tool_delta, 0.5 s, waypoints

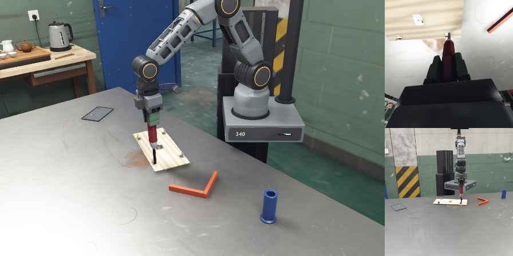R -149 523 1055, 3 100 2, 52 0 -85, 28. Base. Camera 1477, -1 47 88, 100 2 0

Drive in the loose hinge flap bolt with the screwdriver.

R500499510500499498472 B500500500
